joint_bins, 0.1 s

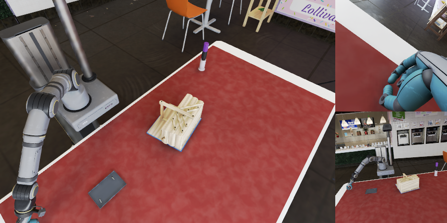R joints 38 60 -18 73 4 15 48, 440 -470 19, 26 7 -96, 2 -100 -6, 0, tips 14 31 90, 16 49 91, 6 36 62. Torso joints 517. Base. Camera 892 -196 946, -40 46 -79, 74 67 1

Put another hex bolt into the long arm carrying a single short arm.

128 128 128 128 128 128 128 0 128 128 128 128 128 128 128 128 128 128 128 139 128
